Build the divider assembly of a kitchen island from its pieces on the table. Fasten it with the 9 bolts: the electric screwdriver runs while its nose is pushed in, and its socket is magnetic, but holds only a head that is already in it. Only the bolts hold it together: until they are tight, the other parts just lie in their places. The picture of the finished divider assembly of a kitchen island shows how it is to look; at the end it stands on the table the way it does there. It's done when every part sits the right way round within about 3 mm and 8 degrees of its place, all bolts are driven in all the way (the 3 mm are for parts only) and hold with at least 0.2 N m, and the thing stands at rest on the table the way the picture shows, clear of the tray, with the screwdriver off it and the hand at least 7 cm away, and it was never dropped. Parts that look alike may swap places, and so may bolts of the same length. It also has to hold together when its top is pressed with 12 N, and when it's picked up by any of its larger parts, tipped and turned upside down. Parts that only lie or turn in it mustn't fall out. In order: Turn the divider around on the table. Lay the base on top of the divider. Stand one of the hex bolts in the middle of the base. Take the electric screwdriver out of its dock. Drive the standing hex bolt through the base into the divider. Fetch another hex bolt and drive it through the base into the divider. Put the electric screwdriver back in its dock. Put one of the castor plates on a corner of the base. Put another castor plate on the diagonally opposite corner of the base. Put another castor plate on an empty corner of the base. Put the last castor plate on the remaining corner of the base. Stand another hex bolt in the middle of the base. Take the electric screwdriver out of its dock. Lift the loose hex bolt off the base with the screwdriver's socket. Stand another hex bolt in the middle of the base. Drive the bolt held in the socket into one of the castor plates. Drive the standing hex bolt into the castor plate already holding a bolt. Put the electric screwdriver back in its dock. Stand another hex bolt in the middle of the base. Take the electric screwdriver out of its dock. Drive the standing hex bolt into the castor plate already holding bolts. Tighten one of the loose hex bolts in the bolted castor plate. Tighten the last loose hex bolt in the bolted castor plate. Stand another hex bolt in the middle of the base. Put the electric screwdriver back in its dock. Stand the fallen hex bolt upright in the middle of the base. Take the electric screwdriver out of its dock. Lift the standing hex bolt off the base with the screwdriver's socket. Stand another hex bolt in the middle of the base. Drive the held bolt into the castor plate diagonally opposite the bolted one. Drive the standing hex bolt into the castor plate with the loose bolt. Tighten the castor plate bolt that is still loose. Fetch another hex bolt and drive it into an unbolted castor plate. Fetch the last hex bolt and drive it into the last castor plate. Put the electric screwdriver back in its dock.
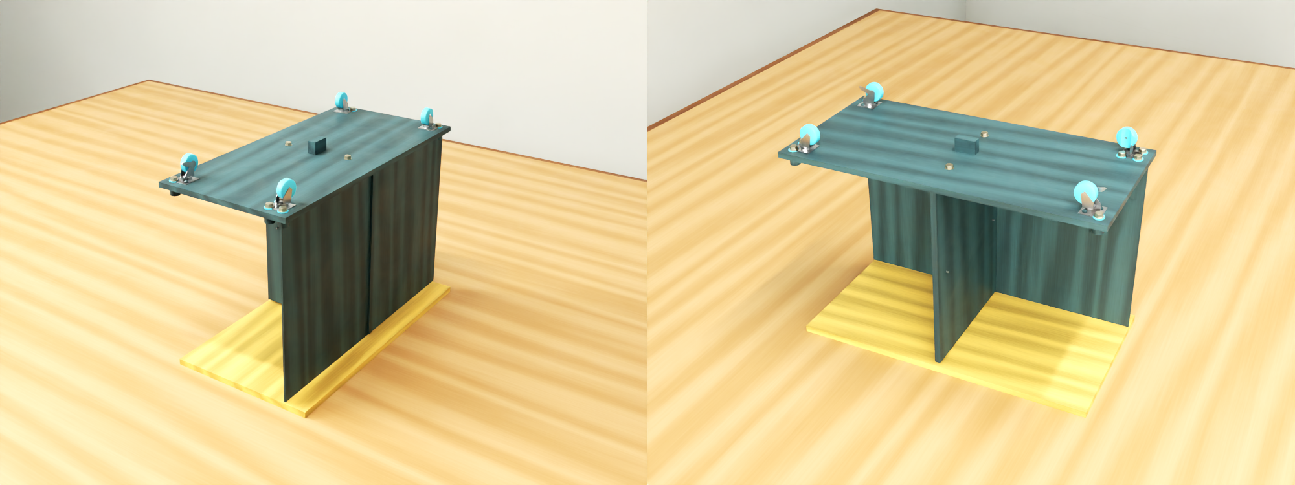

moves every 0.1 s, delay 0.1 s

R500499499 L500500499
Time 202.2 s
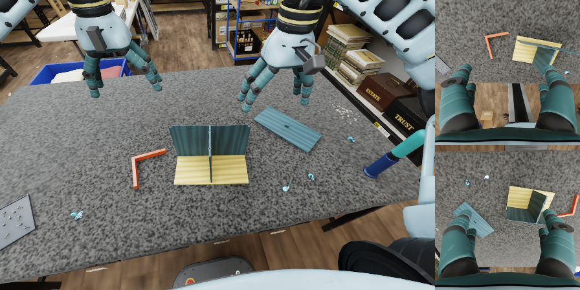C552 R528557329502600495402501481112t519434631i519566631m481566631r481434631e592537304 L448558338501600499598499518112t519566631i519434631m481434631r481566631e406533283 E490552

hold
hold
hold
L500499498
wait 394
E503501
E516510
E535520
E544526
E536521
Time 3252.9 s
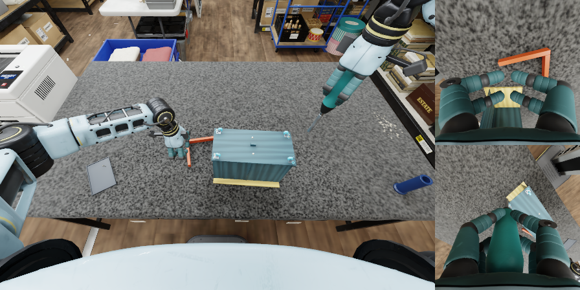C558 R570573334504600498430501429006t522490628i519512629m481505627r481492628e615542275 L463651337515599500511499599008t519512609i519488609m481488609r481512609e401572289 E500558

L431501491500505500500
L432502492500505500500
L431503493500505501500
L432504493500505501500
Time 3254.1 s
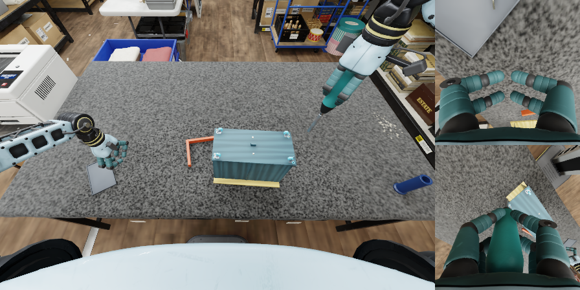C558 R570573334504600498430501429006t522490628i519512629m481505627r481492628e615542275 L400659331515599497524499597008t519512609i519488609m481488609r481512609e379565266 E500558

L451530494
L465529496
L479528498
L491521499
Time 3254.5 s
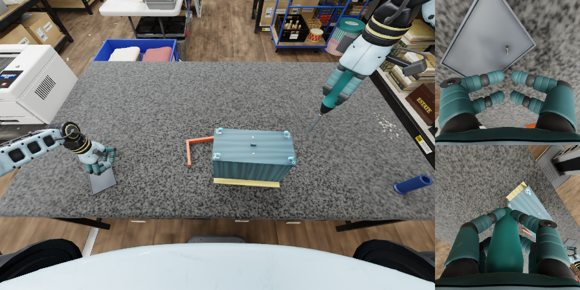C558 R570573334504600498430501429006t522490628i519512629m481505627r481492628e616542275 L385668329516599497524499597008t519512609i519488609m481488609r481512609e381569266 E500558

hold
L500505500
L500501499
hold
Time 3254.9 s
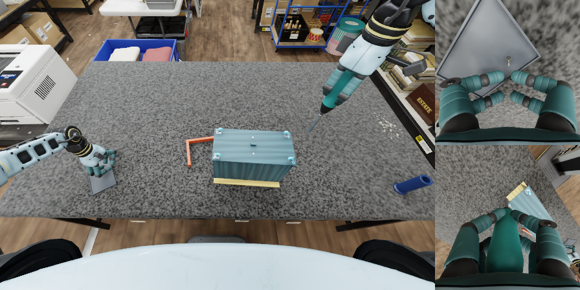C558 R570573334504600498430501429006t522490628i519512629m481505627r481492628e615542275 L383673329515599497524499597008t519512609i519488609m481488609r481512609e383572268 E500558

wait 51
L500499499
L497499500
L494498501500500501500
L494498501
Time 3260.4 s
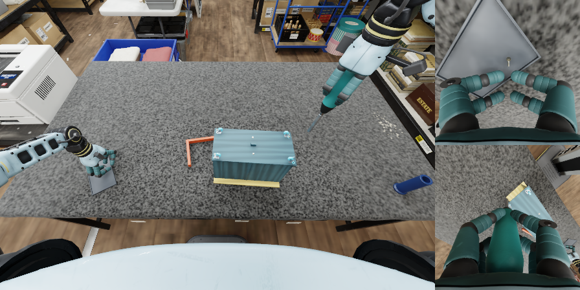C558 R570573334504600498430501429006t522490628i519512629m481505627r481492628e615542275 L383673329515599498524499597008t519512609i519488609m481488609r481512609e383572268 E500558

hold
hold
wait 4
L500500499
L500502499
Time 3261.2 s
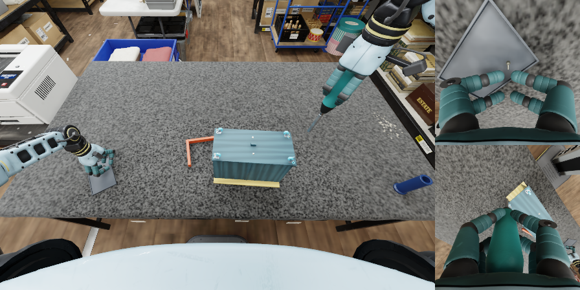C558 R570573334504600498430501429006t522490628i519512629m481505627r481492628e615542275 L382673330514599497524499597008t519512609i519488609m481488609r481512609e383572268 E500558

L500504499
L500505499
L500505498
L500505498
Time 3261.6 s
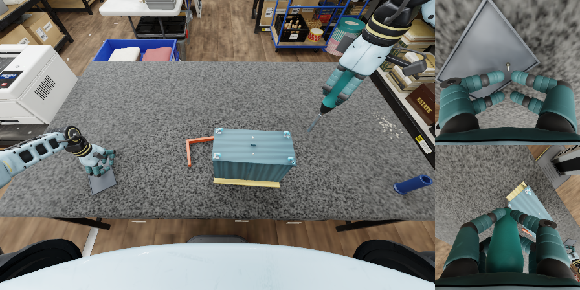C558 R570573334504600498430501429006t522490628i519512629m481505627r481492628e615542275 L381674330514599497524499597008t519512609i519488609m481488609r481512609e384573269 E500558

L500505498
L500505499
L500504499
hold
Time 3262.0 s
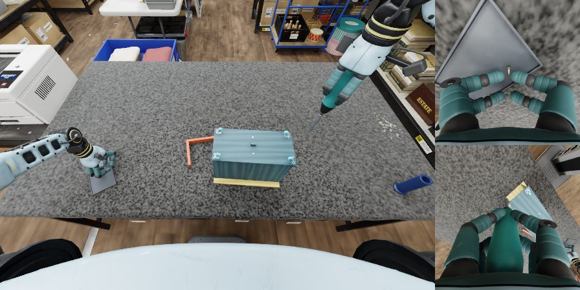C558 R570573334504600498430501429006t522490628i519512629m481505627r481492628e615542275 L381676330514599497524499597008t519512609i519488609m481488609r481512609e384574269 E500558

L500501499500500500500
hold
hold
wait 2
Lt500499500i500501500m500501500r500498500
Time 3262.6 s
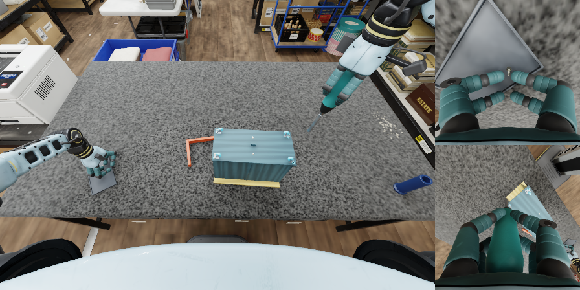C558 R570573334504600498430501429006t522490628i519512629m481505627r481492628e615542275 L381677330514599497524499597008t519512609i519488609m481488609r481512609e385574270 E500558

Lt500495500i500505500m500505500r500495500
Lr500495500
Lt500495500i500505500m500505500r500495500
Lt500495500i500505500m500505500r500495500
Lt500498499i500502499m500502499r500497498
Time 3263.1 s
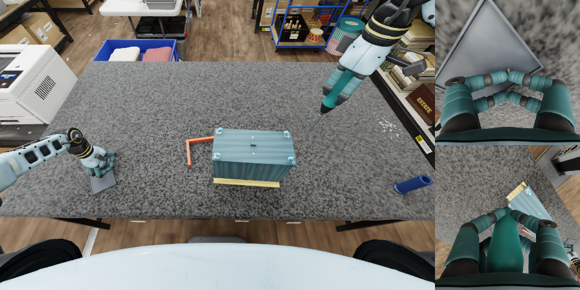C558 R570573334504600498430501429006t522490628i519512629m481505627r481492628e615542275 L381677330514599497524499597000t519507609i519493609m481492609r481507610e385574270 E500558

Lt500496497i500506496m500505496r500494496
Lt500494495i500509493m500509493r500491493
Lt500494495i500510492m500510492r500490492
Li500509494m500510493
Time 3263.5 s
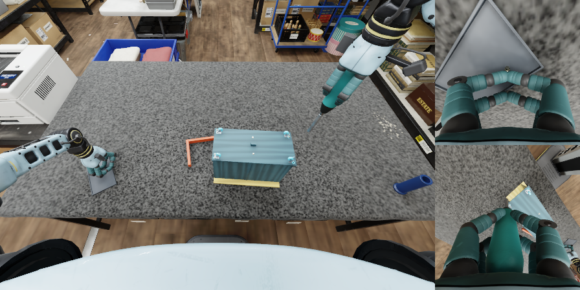C558 R570573334504600498430501429006t522490628i519512629m481505627r481492628e615542275 L381677330514599497524499597000t519505608i519495608m481494608r481505609e385574270 E500558

hold
hold
hold
hold
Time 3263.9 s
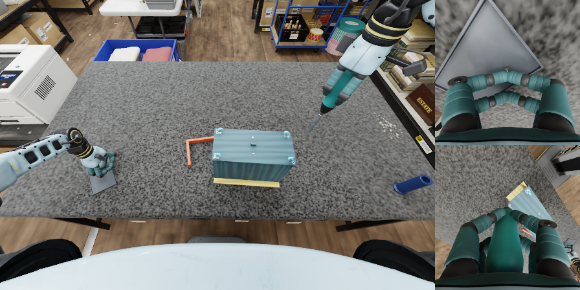C558 R570573334504600498430501429006t522490628i519512629m481505627r481492628e615542275 L381677330514599497524499597000t519505608i519495609m481494608r481505609e385574270 E500558

L500499499500501500500
L500499498500507500500
L500499497500513500500
L500499496500518500500
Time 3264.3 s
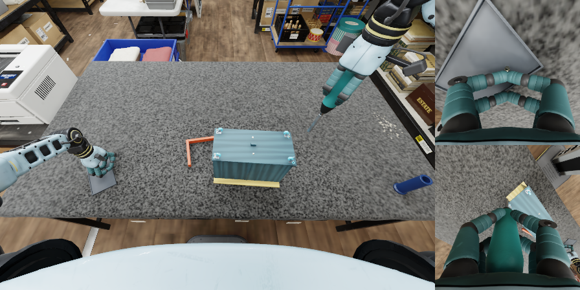C558 R570573334504600498430501429006t522490628i519512629m481505627r481492628e615542275 L381676329514599497528499596000t519505608i519495609m481494608r481505609e385574270 E500558

L499499495500521500500
L499499495500522500500
L498499495500522500500e502498505
L498499495500521500500
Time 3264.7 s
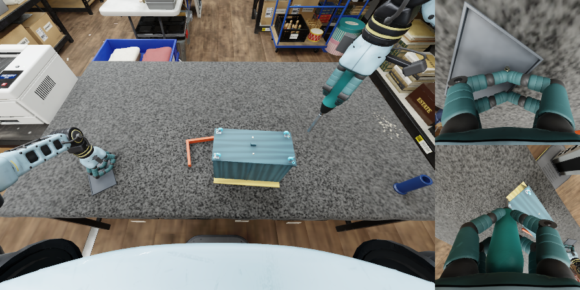C558 R570573334504600498430501429006t522490628i519512629m481505627r481492628e615542275 L381676328513599493549499587000t519505608i519495609m481494608r481505609e385574270 E500558

L498499495500521500500
L498499495500521500500
L498499495500522500500
L497499496500522500500
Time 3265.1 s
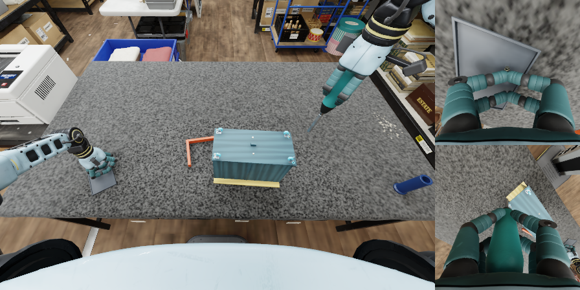C558 R570573334504600498430501429006t522490628i519512629m481505627r481492628e615542275 L380676327512599491568499574000t519505608i519495609m481495608r481505609e385574271 E500558

L497498496500522500500
L496499496500521500500
L496499497500521500500
L496499497500521500500
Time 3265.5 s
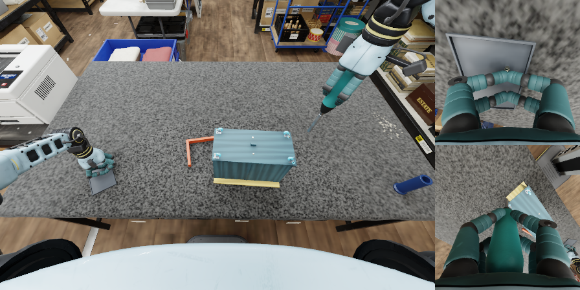C558 R570573334504600498430501429006t522490628i519512629m481505627r481492628e615542275 L379676326509599488583499555000t519505608i519495609m481494608r481505609e385574271 E500558

L496499497500521500500
L498499497500515500500
L499499498
hold
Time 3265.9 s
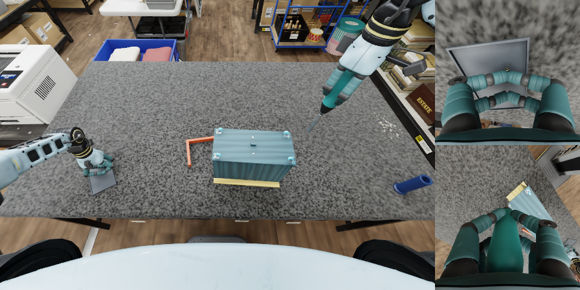C558 R570573334504600498430501429006t522490628i519512629m481505627r481492628e615542275 L378676325507599486593499537000t519505608i519495609m481494608r481505609e386574271 E500558

hold
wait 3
Lt500497498i500505496m500505497r500495496
Lt500500501i500501500m500501500r500499500
Lt500507500i500493500m500494500r500507500
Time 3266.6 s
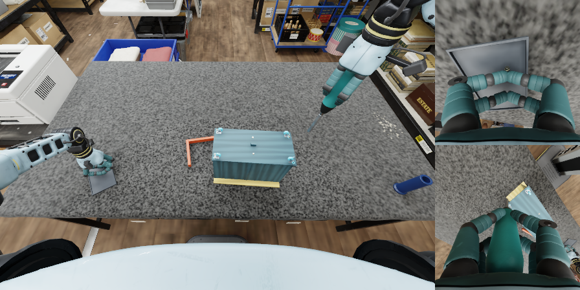C558 R570573334504600498430501429006t522490628i519512629m481505627r481492628e615542275 L378676325506599486593499536000t519505608i519495609m481494608r481505609e386574271 E500558

Lt500507500m500494500
hold
hold
L500499499
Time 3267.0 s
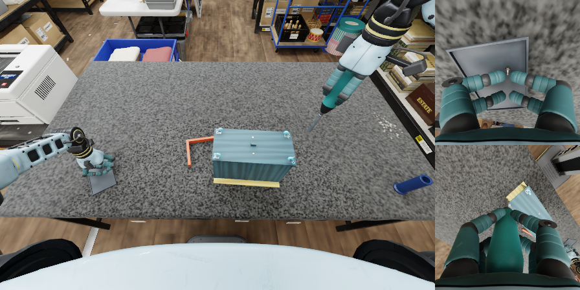C558 R570573334504600498430501429006t522490628i519512629m481505627r481492628e615542275 L378676325506599486593499536006t519511609i519489609m481489609r481511609e386574271 E500558

L500497499
L500493499
L500489499
L499487499
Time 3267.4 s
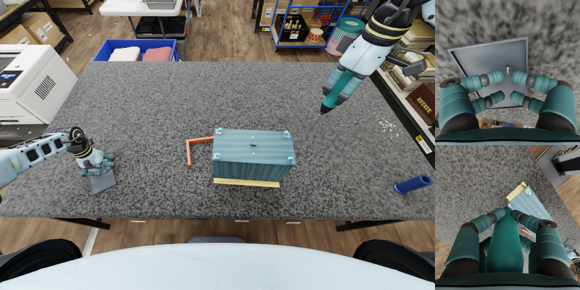C558 R570573334504600498430501429006t522490628i519512629m481505627r481492628e615542275 L378675325506599486593499536008t519512609i519488609m481488609r481512609e385573271 E500558

L500490499
hold
hold
hold
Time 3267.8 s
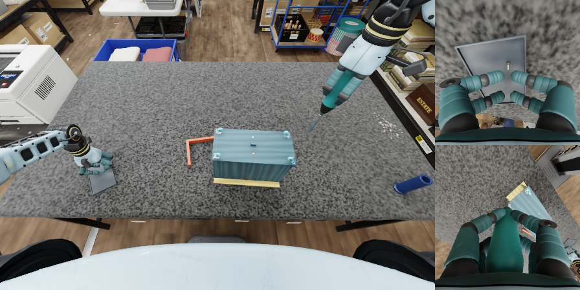C558 R570573334504600498430501429006t522490628i519512629m481505627r481492628e615542275 L377672325506599486593499536008t519512609i519488609m481488609r481512609e384571270 E500558

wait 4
L500499499
hold
L500499500500497500500
L499499501500489500500
L499498502500479500500
L498498503500467500500
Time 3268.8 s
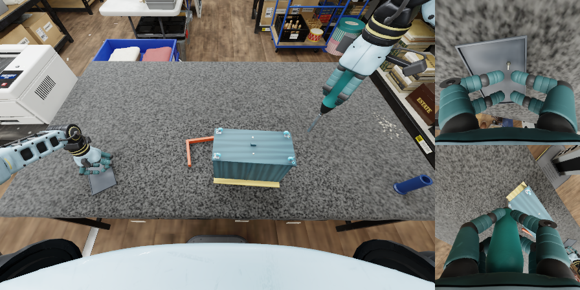C558 R570573334504600498430501429006t522490628i519512629m481505627r481492628e615542275 L377672325507599486592499539008t519512609i519488609m481488609r481512609e384571270 E500558

L498497504500459500500
L497497505500453500500
L497497506500451500500
L497497506500450500500
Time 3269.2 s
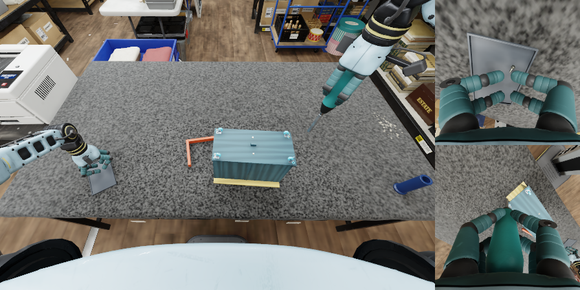C558 R570573334504600498430501429006t522490628i519512629m481505627r481492628e615542275 L377672327512599490569499572008t519512609i519488609m481488609r481512609e384572270 E500558

L497497506500450500500
L497496506500450500500
L497496506501450500500
L498496506501450500500
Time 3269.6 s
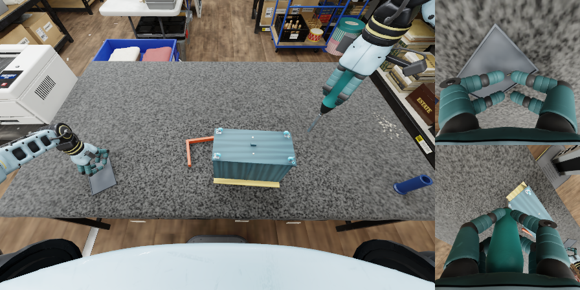C558 R570573334504600498430501429006t522490628i519512629m481505627r481492628e615542275 L376671330515599497521500598008t519512609i519488609m481488609r481512609e383572269 E500558

L498497506500450500500
L498497506500451500500
L498498506500450500500
L498497506501450500500
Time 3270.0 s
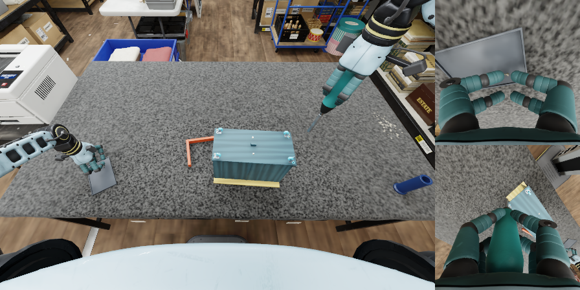C558 R570573334504600498430501429006t522490628i519512629m481505627r481492628e616542275 L375670332514599506467499594008t519512609i519488609m481488609r481512609e382571267 E500558

L498497505501450499500e497493498
L498496506501450499500
L498496506500450500500
L499496506500450500500
